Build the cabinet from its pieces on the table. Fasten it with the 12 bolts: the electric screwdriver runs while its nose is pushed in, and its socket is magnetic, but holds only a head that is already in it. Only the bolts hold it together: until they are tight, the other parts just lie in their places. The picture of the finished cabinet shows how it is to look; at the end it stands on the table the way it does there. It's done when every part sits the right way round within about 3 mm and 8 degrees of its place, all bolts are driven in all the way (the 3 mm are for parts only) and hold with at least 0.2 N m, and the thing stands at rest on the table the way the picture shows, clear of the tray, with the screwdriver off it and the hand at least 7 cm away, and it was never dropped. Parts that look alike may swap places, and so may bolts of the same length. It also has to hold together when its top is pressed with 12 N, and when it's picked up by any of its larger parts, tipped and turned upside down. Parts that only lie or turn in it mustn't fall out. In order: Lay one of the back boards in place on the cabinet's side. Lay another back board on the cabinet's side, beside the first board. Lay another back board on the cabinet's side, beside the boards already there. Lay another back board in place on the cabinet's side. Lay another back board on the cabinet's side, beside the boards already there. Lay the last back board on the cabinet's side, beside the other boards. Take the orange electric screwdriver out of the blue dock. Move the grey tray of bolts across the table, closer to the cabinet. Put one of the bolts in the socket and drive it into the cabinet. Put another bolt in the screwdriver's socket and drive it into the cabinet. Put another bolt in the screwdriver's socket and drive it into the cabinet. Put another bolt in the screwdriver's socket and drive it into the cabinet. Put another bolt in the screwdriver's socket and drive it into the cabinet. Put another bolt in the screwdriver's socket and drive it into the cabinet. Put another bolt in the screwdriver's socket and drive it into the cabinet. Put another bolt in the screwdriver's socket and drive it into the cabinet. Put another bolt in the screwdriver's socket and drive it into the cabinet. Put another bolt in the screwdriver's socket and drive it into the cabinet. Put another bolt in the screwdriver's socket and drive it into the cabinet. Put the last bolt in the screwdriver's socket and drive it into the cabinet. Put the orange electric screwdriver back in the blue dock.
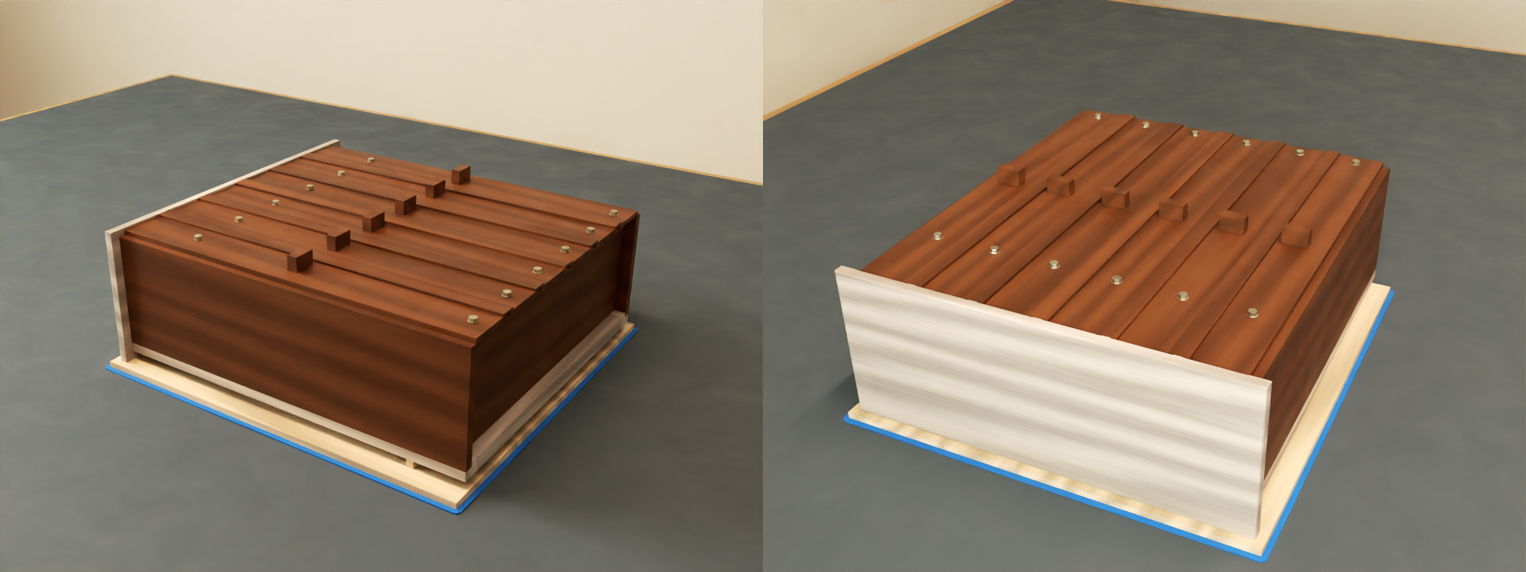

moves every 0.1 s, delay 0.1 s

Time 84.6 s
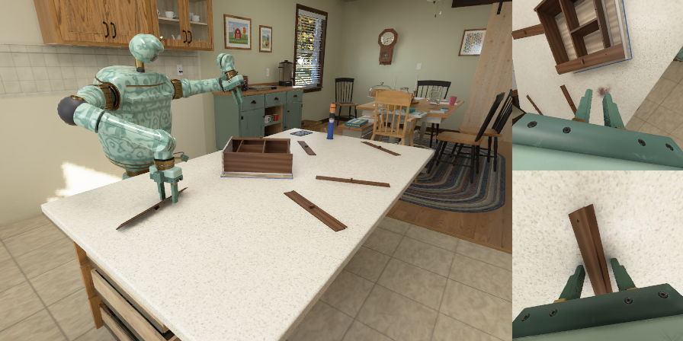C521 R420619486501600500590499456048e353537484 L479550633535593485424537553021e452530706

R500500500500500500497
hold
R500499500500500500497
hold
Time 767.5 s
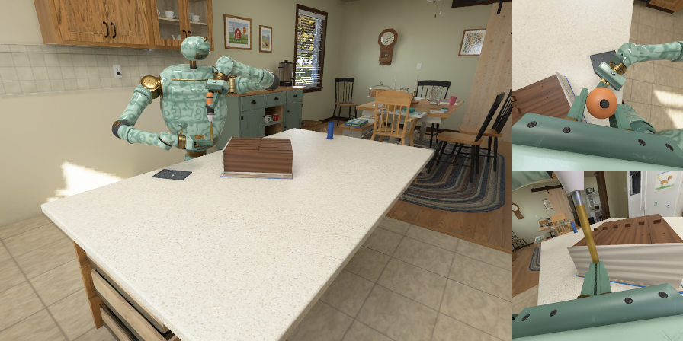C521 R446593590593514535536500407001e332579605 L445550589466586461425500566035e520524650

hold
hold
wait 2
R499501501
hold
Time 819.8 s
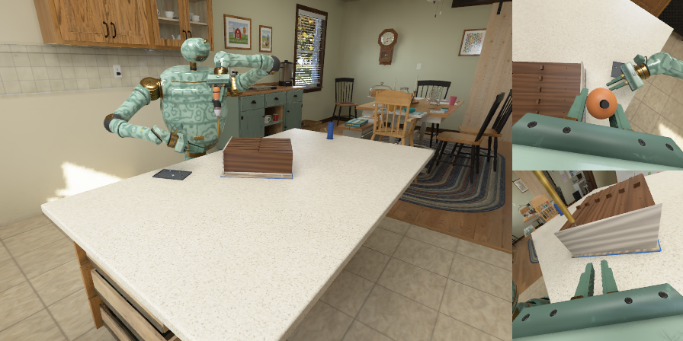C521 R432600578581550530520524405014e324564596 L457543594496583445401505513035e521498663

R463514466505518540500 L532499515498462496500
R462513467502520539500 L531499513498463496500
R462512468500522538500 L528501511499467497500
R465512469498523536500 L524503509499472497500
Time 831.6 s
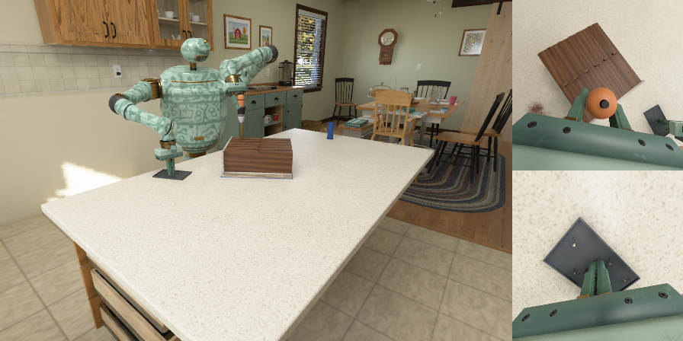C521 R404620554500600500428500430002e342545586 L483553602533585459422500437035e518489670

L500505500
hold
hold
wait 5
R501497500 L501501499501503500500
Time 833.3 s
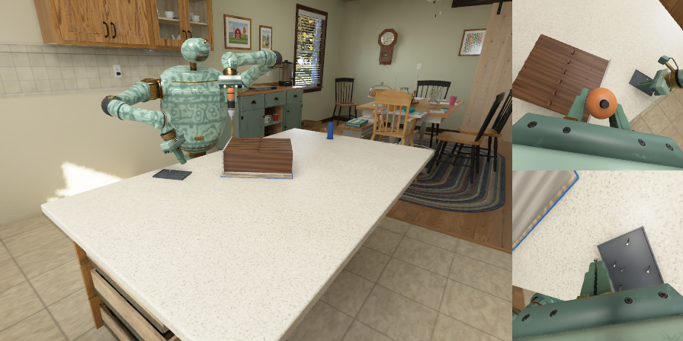C521 R420608568543589515472529408002e330550590 L465545594498586449400501505035e524498667

R536486533496477465500 L453501484499538500500
R536486531494480465500 L460504487499535500500
R537485531492482464500 L467507491500531501500
R534484528491485465500 L478508495500523501500
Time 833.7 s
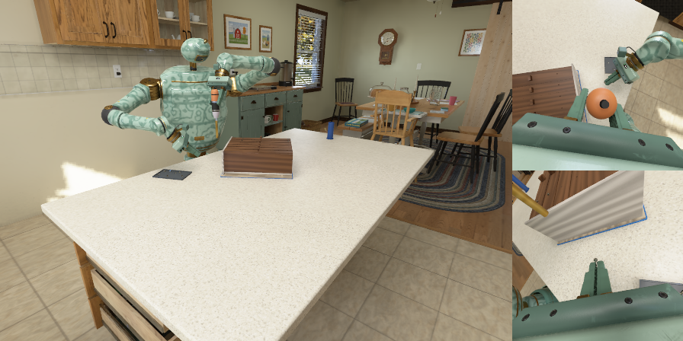C521 R435602581575560527517522404002e328564595 L448547588473586456416501554035e520508656

R528484524491487468500 L488507498499515501500
R519486517493491476500 L495504500499508500500
R512488510495495484500
R506493505498498491500 L499499501
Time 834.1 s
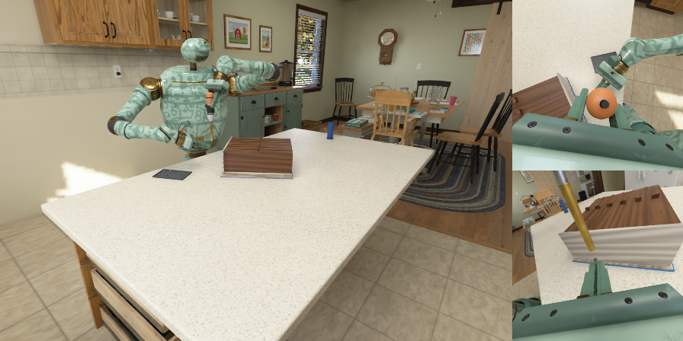C521 R444596589588534533535502406002e330575600 L445549588467585460425501566035e520512653

R501497502
R500499501500500499500
hold
hold
hold
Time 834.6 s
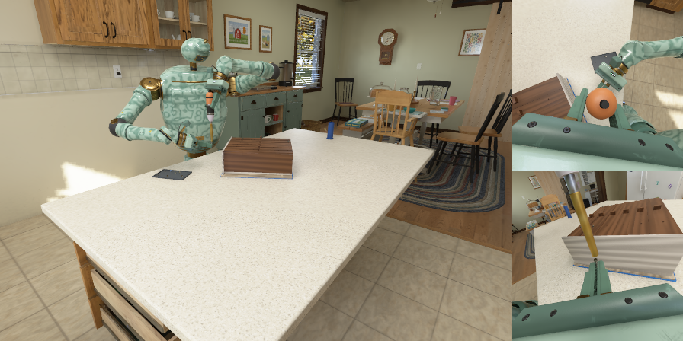C521 R445596589589531534535500406002e330576601 L444549588467585460425501566035e520512653

L500499501500500501500
R500499501
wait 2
R499499500500500500504
R501498500
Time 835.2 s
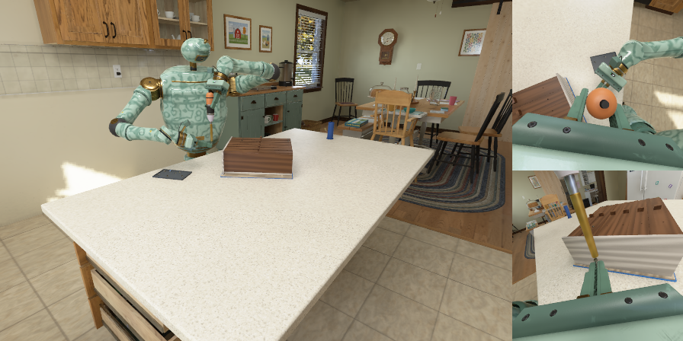C521 R445595589589531534535500406002e330576601 L444550588466585460425501566035e520512653

R503495500
R504494501
R502495501
R500497500
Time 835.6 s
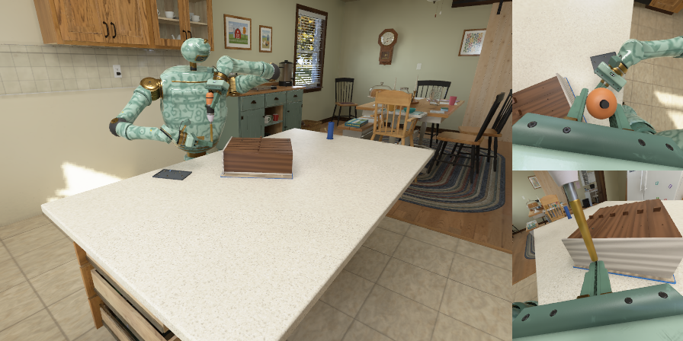C521 R446594589589531534535501406002e331575600 L445549588466585460425501566035e520512653

R499497500
R498497500
R498497500
R498497500500500499500
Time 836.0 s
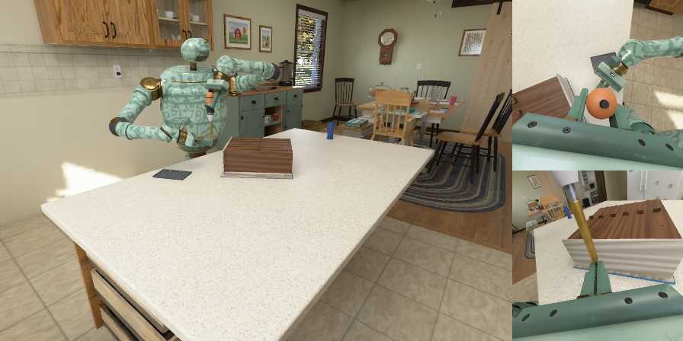C521 R445594589589531534535501406002e331575600 L445549588466585460425501566035e520512654

R498498501
R499498501500500498500
R501498499501500496500
R502498499502500494500
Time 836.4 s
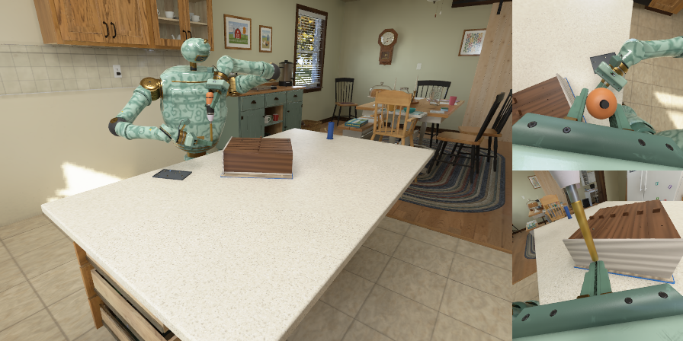C521 R445593589589530534535500406002e331576600 L444549588466585460425501566035e520512654

R502498501504500491500
R502497502504500490500
R502497502503501491500 L499500501501500500500
R502496502502500494500
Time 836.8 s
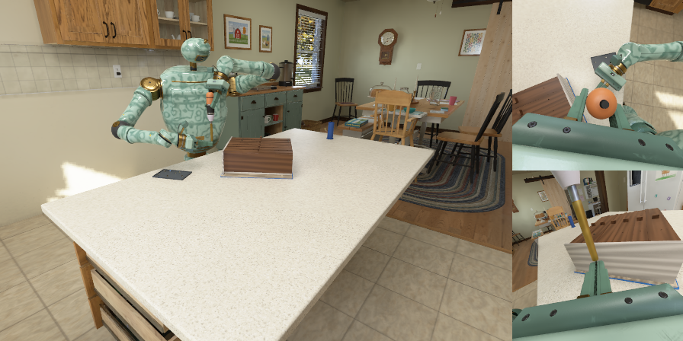C521 R446593589592518535535500406002e332582604 L445549588466585460425501566035e520512653

R501494502
R501492502
R501492501
R501495501
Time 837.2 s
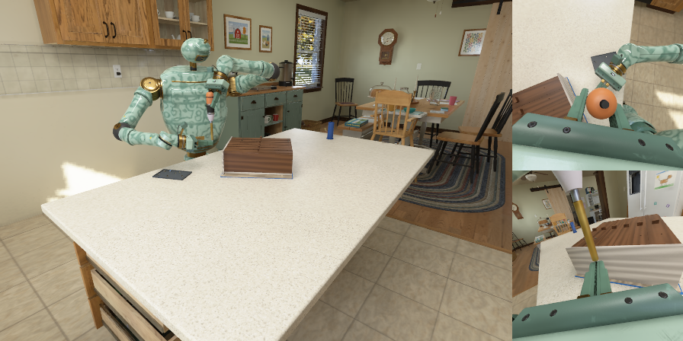C521 R446592589592515535535500407002e332582604 L445549588467586460425501566035e520511653

R501496501
hold
hold
R500499501
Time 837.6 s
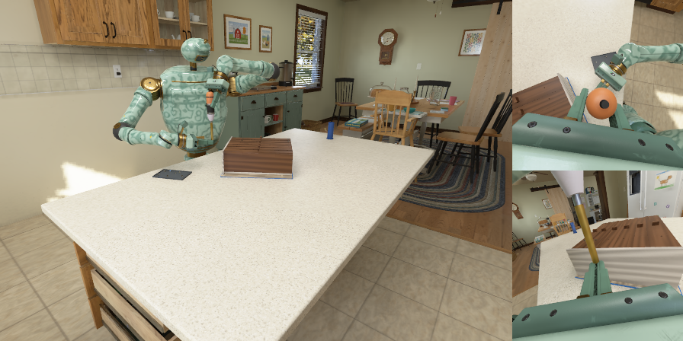C521 R447591589592515535535500407002e332582604 L445549588467586460425501566035e520511653

R499501501
R499501500
R499501500
R499501500
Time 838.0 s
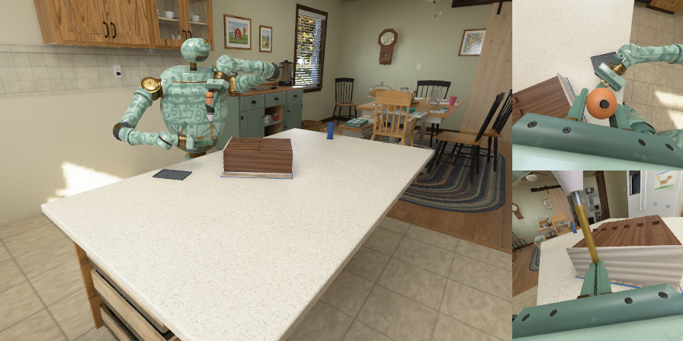C521 R447592589592514535536500407002e332582604 L445549588466585460425501566035e520512653

hold
hold
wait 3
R499500500
R499501500
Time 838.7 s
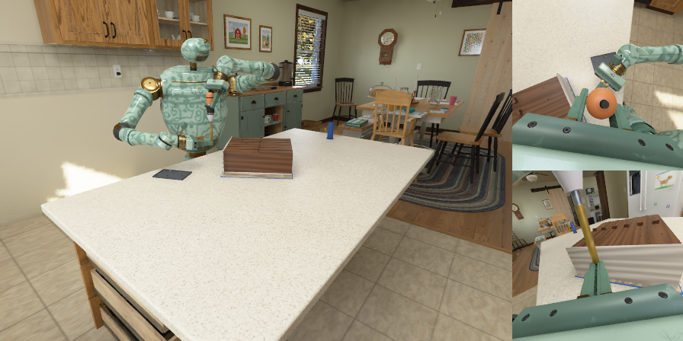C521 R446593589593514535536500407002e332582605 L444549588466585460425501566035e520512653

R500501501
hold
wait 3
R499500500
R499501500
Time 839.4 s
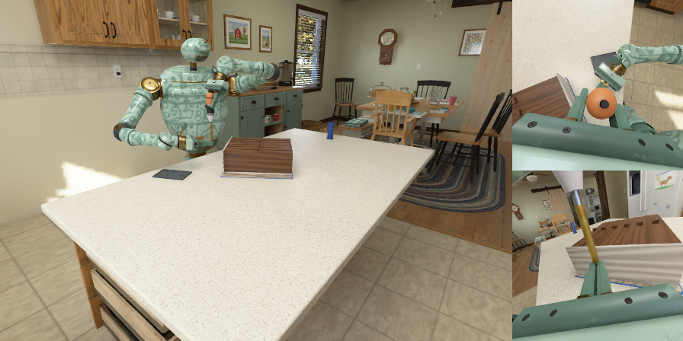C521 R446593589593514535536500407002e332583605 L444550588466585460425501566035e520512653

hold
hold
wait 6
R500501501500500500514
R500501501500500500512
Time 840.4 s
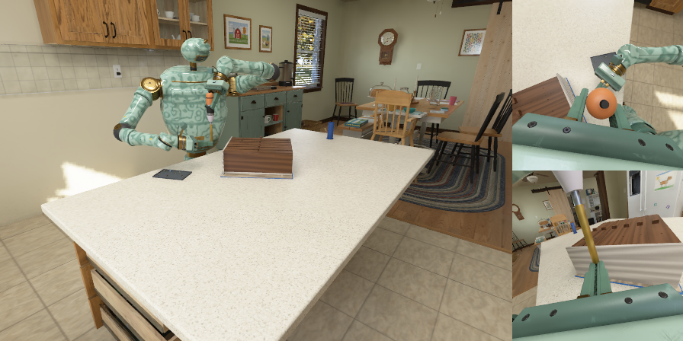C521 R446593589593513535536500407002e333583605 L444550588466585460425501566035e520512653

hold
hold
hold
hold
hold
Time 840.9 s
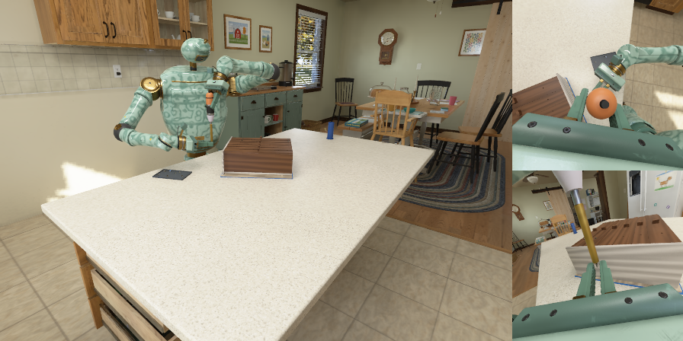C521 R446593589593513535536500407014e333583605 L444549588466585460425501566035e520512653

hold
R499499500 L501498501500499500500
R497500499499500501500 L503494501500497500500
R493502497497500502500 L508490502499494500500
R488505493492499504500 L518486502499490499500
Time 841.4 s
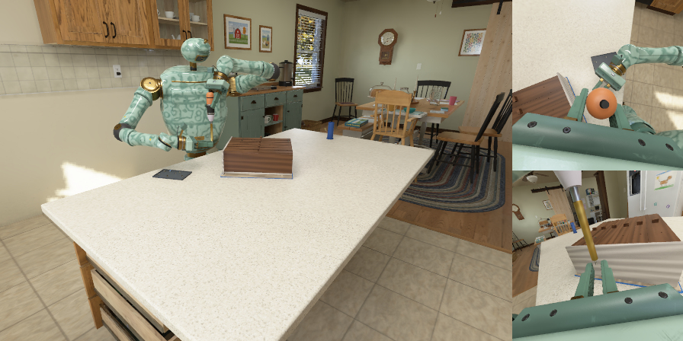C521 R445594588592515535536500407014e331582605 L445548588467585459423501563035e521510655

R483508488485497507500 L530486502499486499500
R479511483476493512500 L542488502498482499500
R476513479470490516500 L549492502498480499500
R473512476468488517500 L552496502498480499500
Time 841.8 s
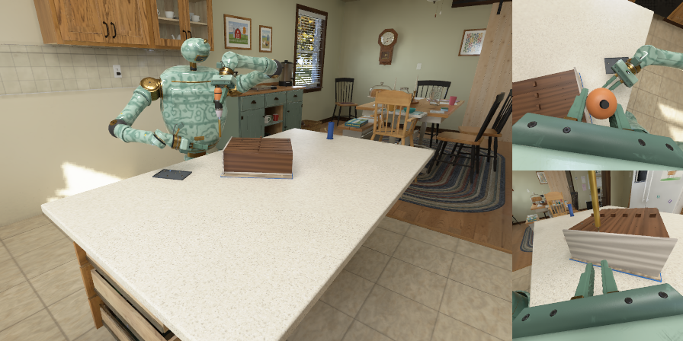C521 R437598582586537534543480412014e328572599 L460543588479585451410503544035e527507664

R471512475468486518500 L552499502498480499500
R471512474468483520500 L553499502498479498500
R471511474470480521500 L554498502498478498500e509497522
R471511475473478521500e513466486 L555499502499478498500
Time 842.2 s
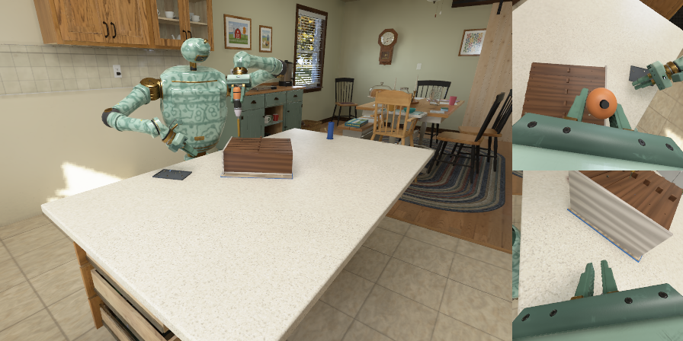C521 R425603571564573525570460440014e328558592 L483543588496583445401505514035e533507674

R472512475475477522500 L555499501499478498500
R472510476477475523500 L555496500498478497500
R474513479481475524500 L554498499499478497500
R480514483484476523500 L555497498499478498500
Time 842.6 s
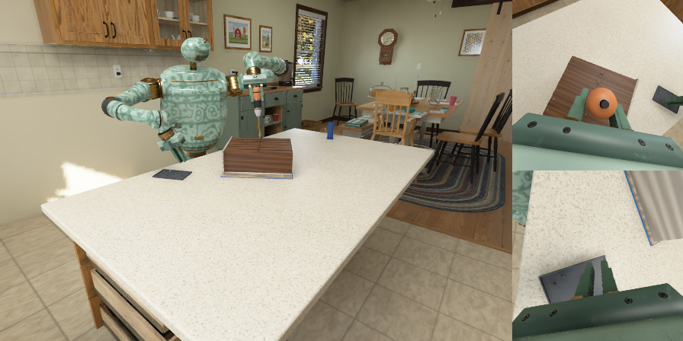C521 R413608561529595512595473483014e335546588 L507543588517582445402508482035e535507680

R486514489488479520500 L553498499499479498500
R492510495492486514500 L546500500499482497500
R496507499495492509500 L538503500499485498500
R499504500498496504500 L525506500500490498500
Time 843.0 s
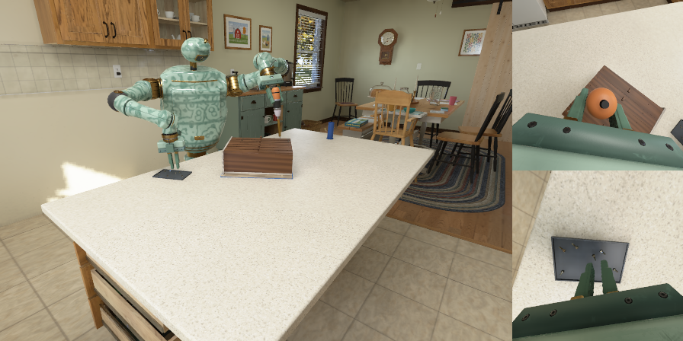C521 R407614556502600501599498511014e343542586 L529544587534581452412510454035e536508680

R500501501 L514509500500494499500
L505507501
L500504501
hold
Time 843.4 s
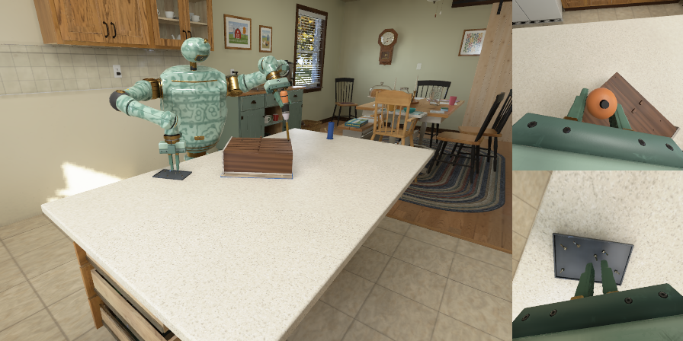C521 R407615556500600500599500513014e344542586 L535547586539580455416511447035e536510680

hold
hold
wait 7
L500499501500499499500
L500500501
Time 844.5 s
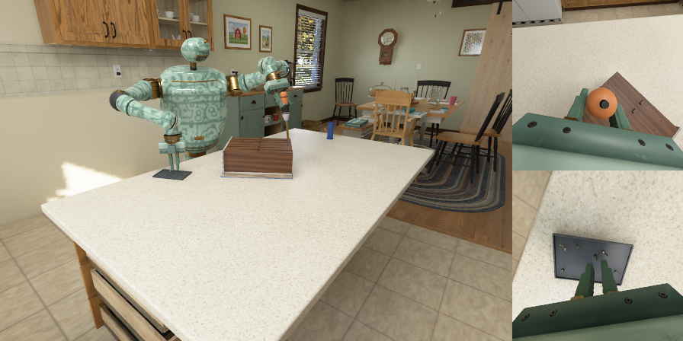C521 R407615556500600500599500513014e344542586 L534548586539580455416511447035e536510680

L499501501
L499502502
L500502502
L500502501
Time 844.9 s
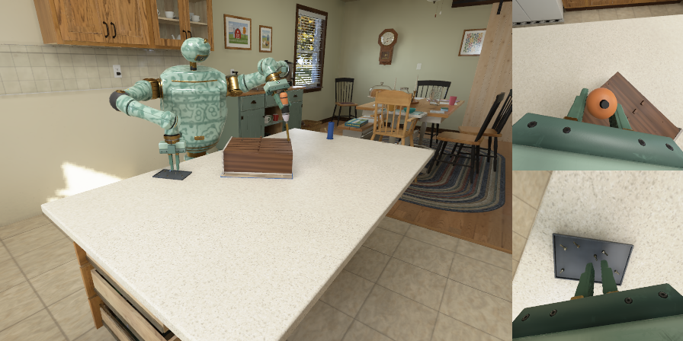C521 R407615556500600500599500513014e344542586 L534549587540580455416512447035e536510680

L499501501
L498501501
L498500501
hold
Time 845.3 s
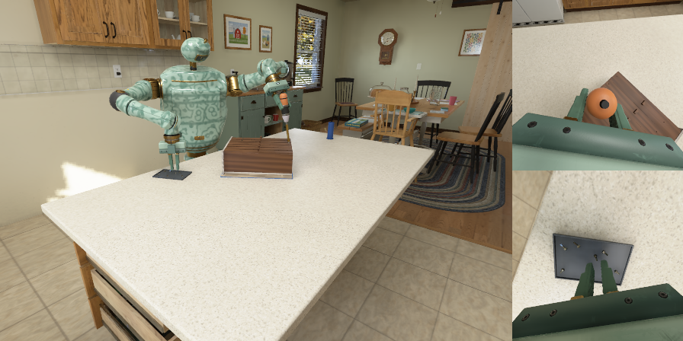C521 R407615556500600500599500513014e344542586 L534550587540580455416512447035e536510680

L500500501500500502500
L502499501500500504500
L505499500500500506500
L508500499501500506500
